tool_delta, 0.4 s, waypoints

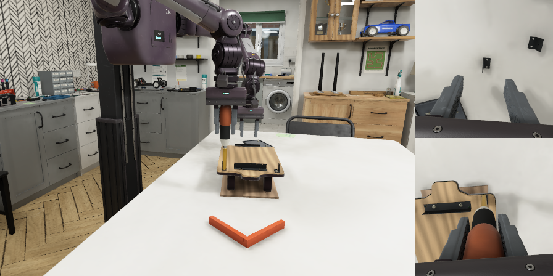R 52 188 837, 0 100 0, -100 0 8, 34. L 181 304 1259, 0 100 0, -100 0 2, 50. Base. Camera 395, 0 25 97, 100 -1 0

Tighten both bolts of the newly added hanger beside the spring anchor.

R502501495501501502466 L501499500500501500500 B500499500
